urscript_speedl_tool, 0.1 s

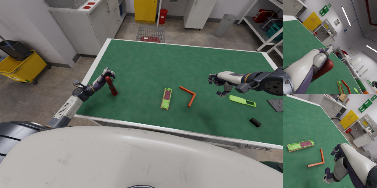R 375 413 270, 0 100 1, -28 -1 96, 30, tips 16 16 107, 16 78 107, 7 43 74, -10 40 66, -21 39 60. L -177 488 396, 100 0 3, 3 0 -100, 0, tips 64 -96 80, 23 -81 105, 5 -84 111, -13 -78 106, -32 -68 92. Base. Head 9 60. Camera 659, 0 87 50, 100 0 0

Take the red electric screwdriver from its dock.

speedl(in_tool([0.000, 0.000, 0.000, 0.00, 0.00, 0.00]), a=5) # right
rq_move(175) # right
set_thumb([0.000, 0.000, 0.000]) # right
set_index([0.000, 0.000, 0.000]) # right
set_middle([0.000, 0.000, 0.000]) # right
set_ring([0.000, 0.000, 0.000]) # right
set_little([0.000, 0.000, 0.000]) # right
speedl(in_tool([-0.002, 0.059, 0.025, 0.00, 0.00, 0.00]), a=5) # left
rq_move(255) # left
set_thumb([0.000, 0.000, 0.000]) # left
set_index([0.000, 0.000, 0.000]) # left
set_middle([0.000, 0.000, 0.000]) # left
set_ring([0.000, 0.000, 0.000]) # left
set_little([0.000, 0.000, 0.000]) # left
set_base([0.000, 0.000, 0.00])
set_head([0.00, 0.00])
